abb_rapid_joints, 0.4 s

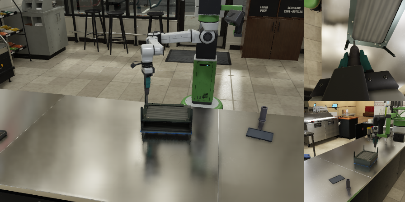R joints 86 85 -88 106 85 -94 -96, 737 -351 237, 1 0 -100, 90 44 0, 33. Torso joints 433. Base. Camera 2366 3 965, -87 -17 -45, -19 98 -1
MoveAbsJ [86.1,84.9,-87.6,106.3,85.4,-93.6,-96.3], vmax, fine, tool0;
g_MoveTo 32.5;
Set_torso [432.8];
Set_base [0.0,0.0,0.0];

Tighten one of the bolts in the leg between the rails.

MoveAbsJ [86.2,84.3,-88.3,106.3,84.6,-93.0,-96.3], vmax, fine, tool0;
g_MoveTo 22.1;
